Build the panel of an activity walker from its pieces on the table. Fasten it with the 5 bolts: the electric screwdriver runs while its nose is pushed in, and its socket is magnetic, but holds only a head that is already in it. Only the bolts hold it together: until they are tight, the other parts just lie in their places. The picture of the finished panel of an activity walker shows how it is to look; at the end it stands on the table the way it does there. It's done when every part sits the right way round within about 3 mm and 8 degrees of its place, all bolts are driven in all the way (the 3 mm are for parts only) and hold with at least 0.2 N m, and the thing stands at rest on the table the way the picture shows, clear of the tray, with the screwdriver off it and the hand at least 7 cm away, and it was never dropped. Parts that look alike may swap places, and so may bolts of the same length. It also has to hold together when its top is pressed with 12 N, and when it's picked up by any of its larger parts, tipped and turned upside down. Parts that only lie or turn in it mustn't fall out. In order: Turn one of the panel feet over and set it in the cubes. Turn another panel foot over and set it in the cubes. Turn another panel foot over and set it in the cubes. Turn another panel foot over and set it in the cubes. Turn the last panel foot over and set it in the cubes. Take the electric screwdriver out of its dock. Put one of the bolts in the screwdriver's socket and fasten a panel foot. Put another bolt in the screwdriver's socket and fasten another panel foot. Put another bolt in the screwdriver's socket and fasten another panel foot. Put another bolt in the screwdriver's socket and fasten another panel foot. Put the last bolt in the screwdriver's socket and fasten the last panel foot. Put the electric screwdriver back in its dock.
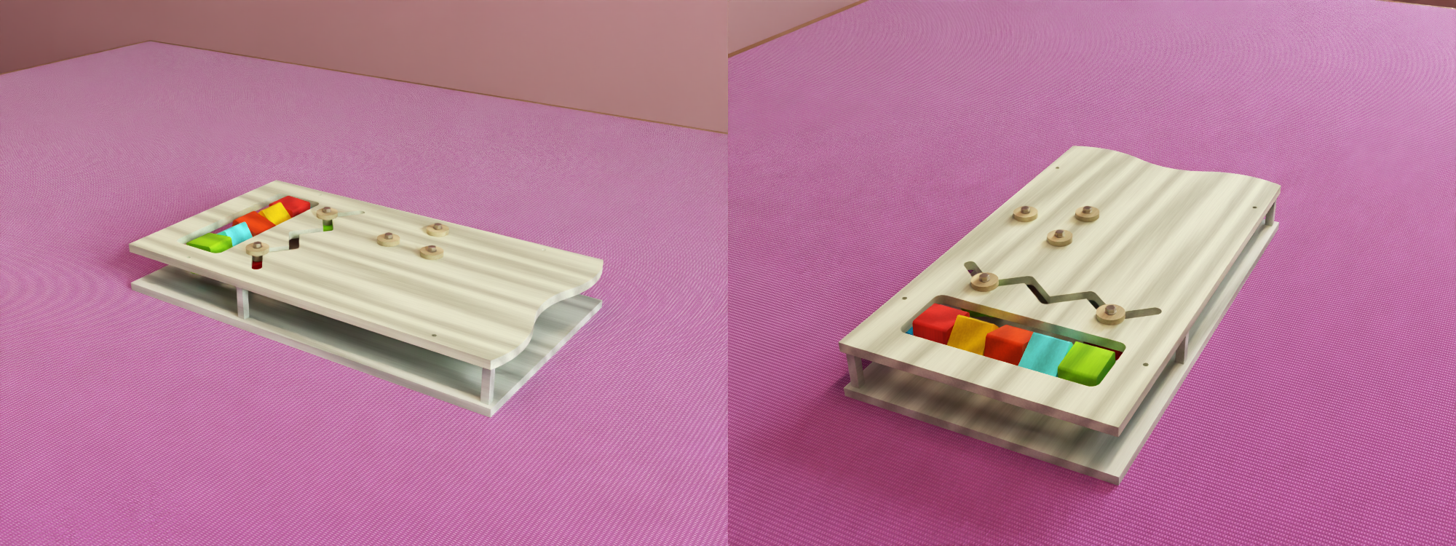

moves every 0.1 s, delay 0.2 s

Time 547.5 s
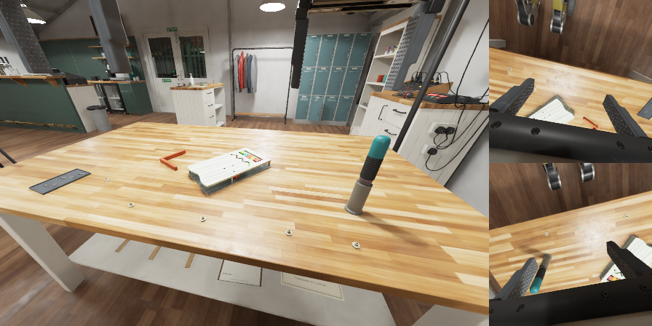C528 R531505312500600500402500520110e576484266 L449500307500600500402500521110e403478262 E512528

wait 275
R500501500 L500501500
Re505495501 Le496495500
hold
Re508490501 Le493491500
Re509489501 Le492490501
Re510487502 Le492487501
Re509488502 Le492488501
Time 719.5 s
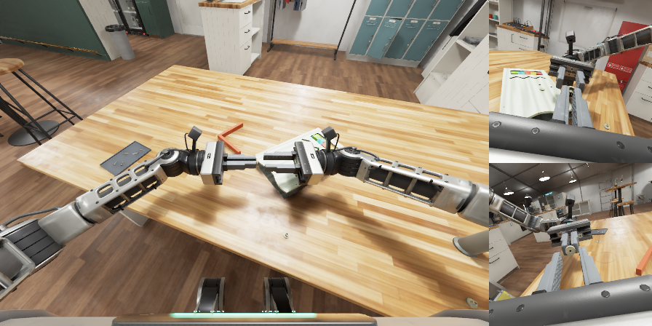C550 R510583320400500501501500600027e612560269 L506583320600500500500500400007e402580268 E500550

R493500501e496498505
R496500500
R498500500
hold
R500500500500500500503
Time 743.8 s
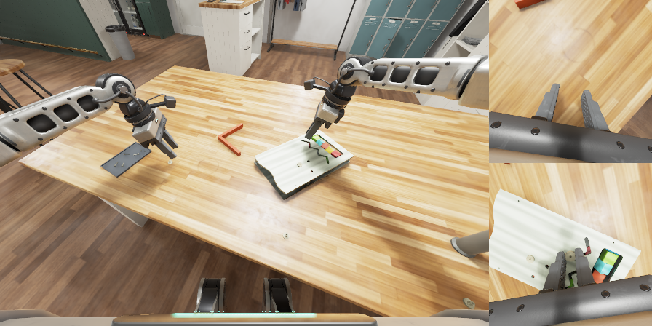C550 R557597364486599503544503590016e591523298 L438599346518598501516498401036e390545284 E500550

R505518505498501494500 L489524503499500509500
R501516500 L497521501
R499511499500500499500 L500514501500501501500
R499506499 L501507500
hold
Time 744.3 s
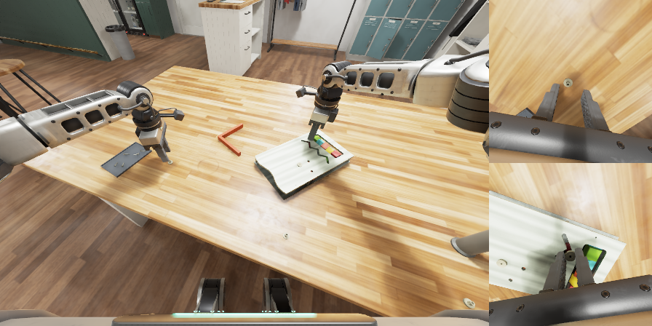C550 R560604367500600500546500589016e583527302 L431609349500600500517500402036e395547287 E500550

hold
L500500500
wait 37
R500501499
R499503499
R499504498
R499505499
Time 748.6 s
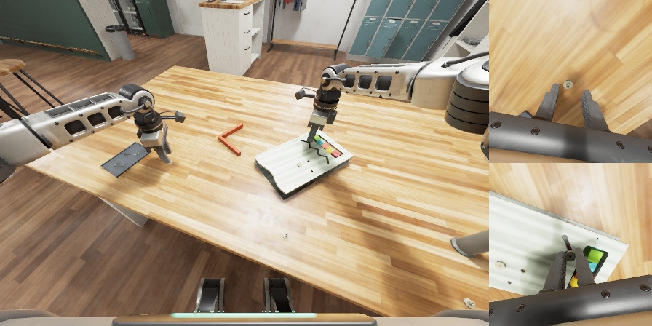C550 R560605367500600500546500589016e583528302 L431610349500600500517500401036e395547287 E500550

R500504499
R500503500
R500503500
R501502500
hold
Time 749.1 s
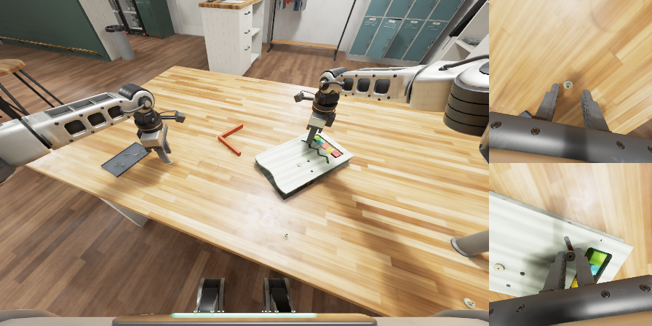C550 R560607367500600500546500589016e583529302 L431610349500600500517500401036e395547287 E500550

R501501501
hold
hold
hold
R500501501
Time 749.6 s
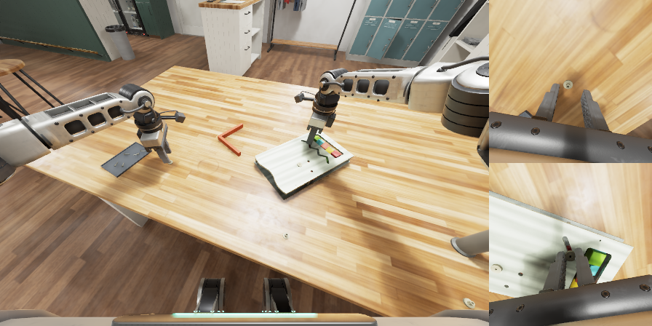C550 R560607367500600500546500589016e582529302 L431610349500600500517500401036e395547287 E500550

R500502501
R500503500
R501503500
R500503500
R500502500
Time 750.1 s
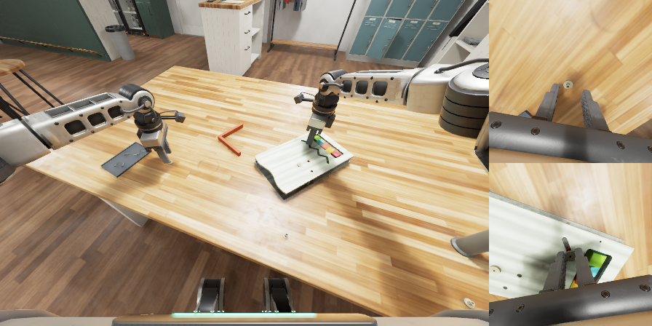C550 R560609367500600500546500589016e582530302 L431610349500600500517500401036e395547287 E500550

hold
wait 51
R500501500500500500515 L500500500500500500489
R500501500500500500508 L500504501
L499509501500499500484
R500497500 L498513501
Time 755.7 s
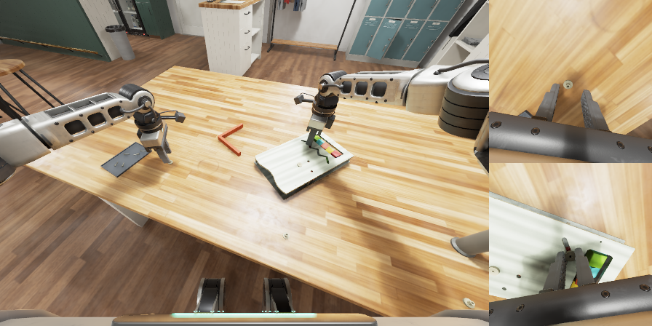C550 R560609367500600501546500589030e582530302 L431610349500600500517500401024e395547287 E500550

R500491500 L498513501500500500500
R500482501 L499512500
R499476501e501485499 L499510500500500500496
R499478501 L500506501
R499483500
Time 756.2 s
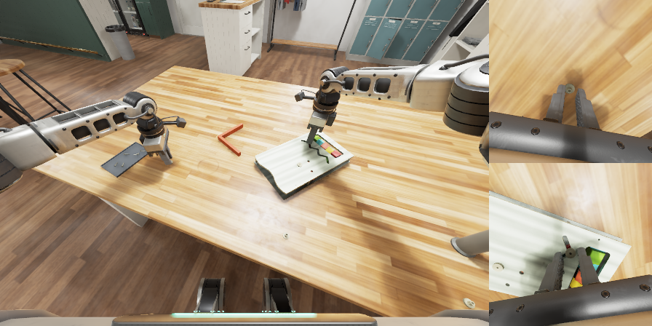C550 R560604367500600501546500589024e583526302 L430616349500600500518500402014e396550287 E500550

R500490499
L500500500
hold
L500501500500500500486
hold
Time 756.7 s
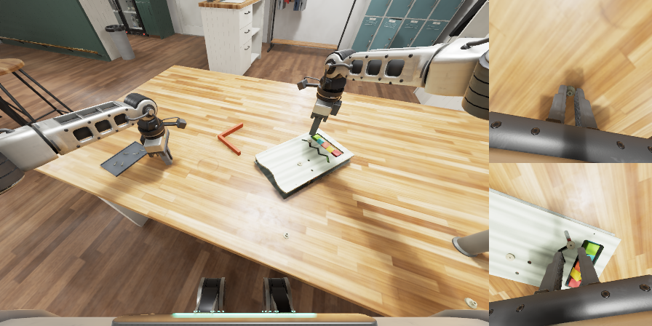C550 R560596367500600501546500589024e583522301 L430616350500600500518500402014e396549287 E500550

hold
hold
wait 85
R499500500500500501500 L500499500
R495500497501499503500 L500493500
R490499492502498507504 L500485500
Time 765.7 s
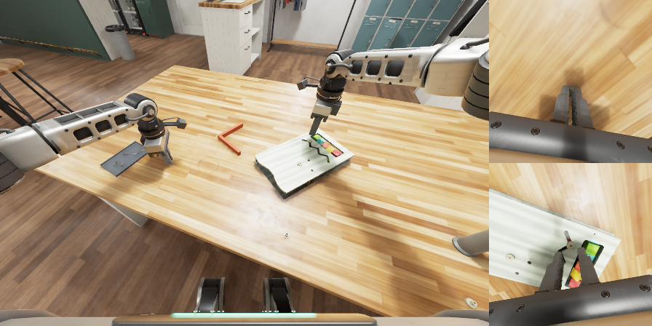C550 R560596367500600501546500589024e583522301 L430616350500600500518500402007e396549287 E500550

R481497485503497514500 L500473500
R473496480504495520500 L504465498500501497500
R464495475506494525500 L517462494501501488500e488486493
R457493472507493529500 L531466488502502478500
R456491471507493530500 L544477482502503470500
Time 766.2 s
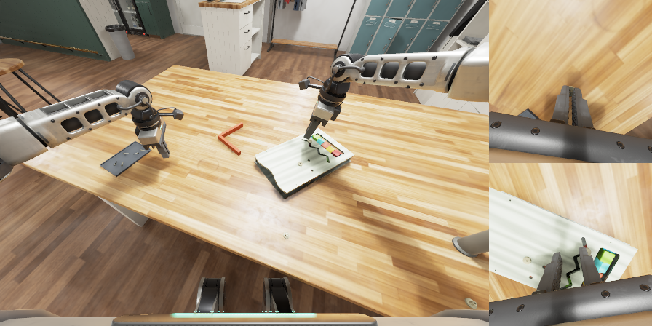C550 R552595361481598504541504591028e593522296 L431606349502600500517500401007e394545287 E500550

R458491471507493530500e526521478 L552486479502503466500
R460492470507492531500 L555489477503503464500
R462493469507492531505 L555488476503503463500
R463492470507493530500 L553488476503503462500
R462491470507493530500 L552489477503503462500
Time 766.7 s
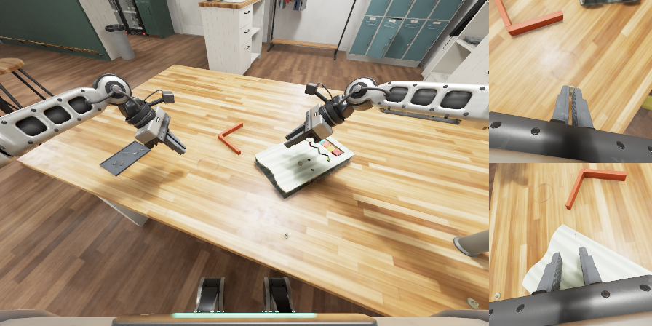C550 R529590346432573510525509596028e608531284 L454593340552586503511497401007e386547278 E500550

R463491469507492531500 L551489478503503463500
R464492468507493530500 L549489478503503464500
R468491470506494527500 L544489480503503466500
R473491475505495522503 L537490482503502470500
R482494482504496516500e488523493 L526493487502501479500
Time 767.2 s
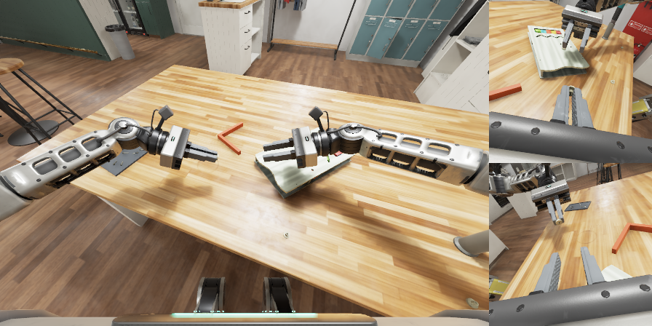C550 R508585328402521505506504600033e610557274 L484586326596528501502498400007e389569267 E500550

R489497489502497510500 L516496491501501487500
R495499495501499505496 L507498495
hold
L500500500500500500500
hold
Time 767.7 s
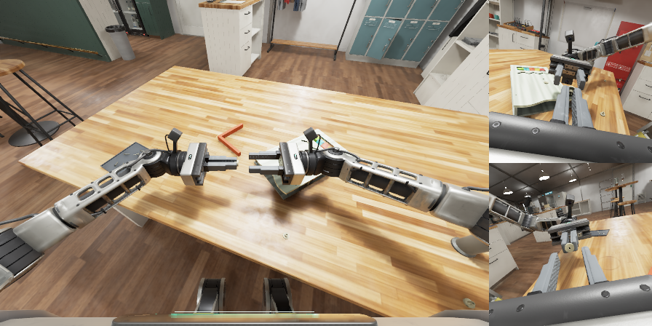C550 R501584321400500501501500600032e606566272 L494584321600500500500500400007e396579263 E500550

hold
hold
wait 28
R499500500500500500503
R496500500
R491500500500500500492
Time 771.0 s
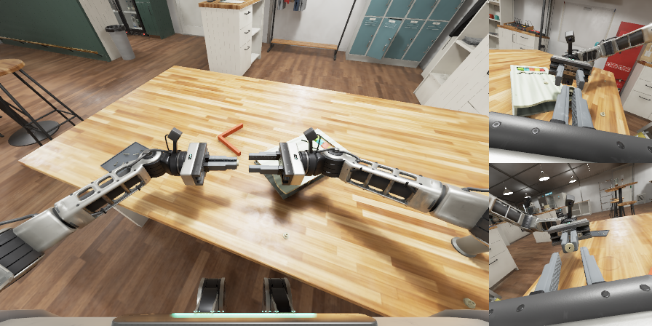C550 R501584321400500501501500600033e606566272 L494584321600500500500500400007e396579263 E500550

R487500500
R486499500500500500490
R489499500
R492500500
hold
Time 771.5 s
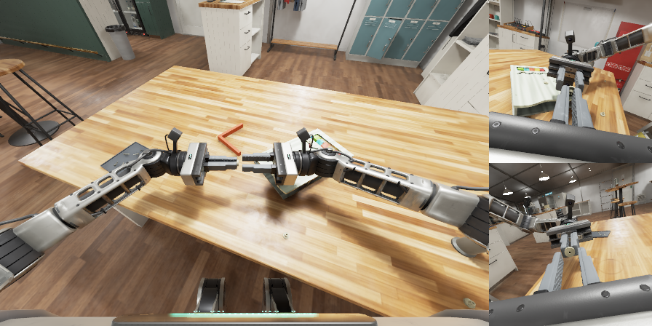C550 R496584321400500501501500600025e603567274 L494584321600500500500500400007e396579263 E500550

R499500500
hold
R499500500500500500503
R499500500500500500475
hold
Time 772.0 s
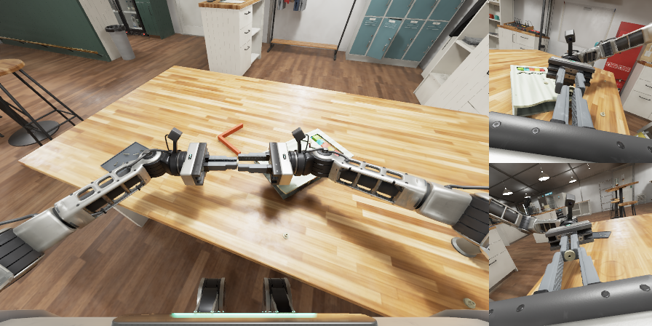C550 R494584321400500501501500600028e602568275 L494584321600500500500500400007e396579263 E500550

hold
hold
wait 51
L500500500500500500515
L500500500500500500511
hold
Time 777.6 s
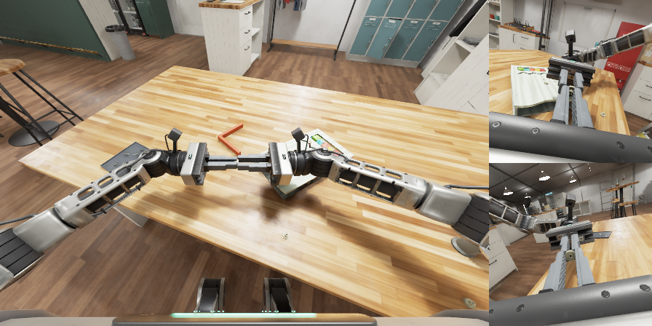C550 R494584321400500501501500600016e602568275 L494584321600500500500500400011e396579263 E500550

R504500499 L496500500
R510500499 L490499500
R520501502499501496500 L479499501
R530504505498502491500 L469500501500500501500
R539508512496503482500 L463501501499500508500
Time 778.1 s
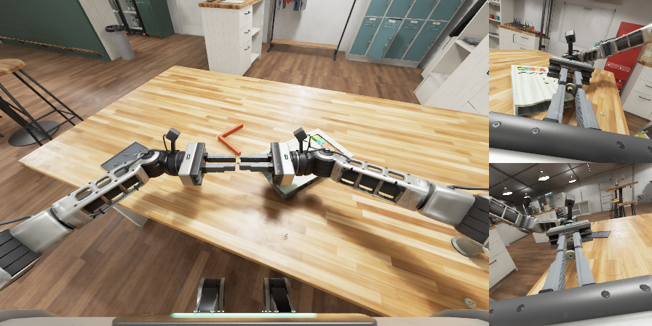C550 R497584321400500501501500600016e605566273 L491584321600500500500500400018e394577262 E500550

R544511518493505473500 L461502502498499517500
R548511521492507468500 L466503502498498526500
R550509519492508467500 L474506502497498533500
R551510520492508467500e507453505 L478505503497497536500
R552512523492508467500 L478504504497497536500
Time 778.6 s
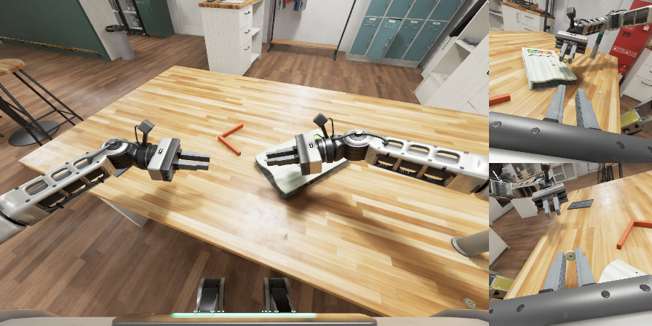C550 R519589329410542508512508599016e616543273 L472586322596529501502497400018e381561261 E500550

R552512524492508467500 L477504505497497536500
R551511521492509466500 L477504505497496537500
R551509520492508466500 L476503504497496537500
R552507520492508466500e481477522 L475502504497496537500
R549508519492508469500 L476501505497497535500
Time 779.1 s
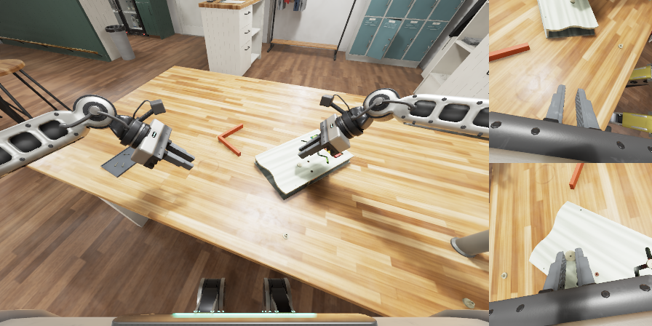C550 R547595340452587509533508594016e613527279 L460588324556583503510497401018e381548271 E500550

R544509517493506473500 L478499504497497532500
R532512511495504480500 L483499503497498524500
R518516505497502488500 L490500501498499516500
R507517501499501495500 L495500500499499508500
R502515500
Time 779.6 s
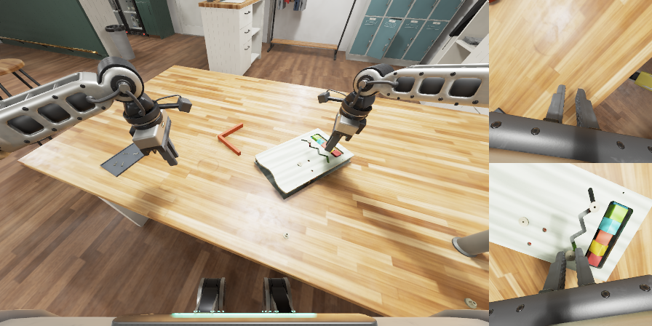C550 R569599349497600501546500589016e604522288 L449587326505600500517499401018e390543284 E500550

R500510499
hold
hold
R499500500
hold
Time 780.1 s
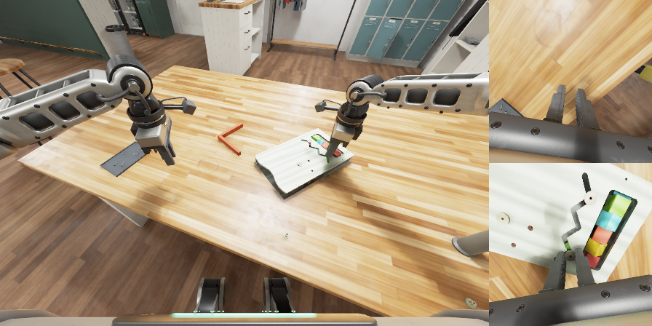C550 R571604349499600501546500589016e603524289 L448587326500600500518500402018e390542284 E500550

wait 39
R500501500
R499503499
R499504498
R499504499
R500503499
R500503499
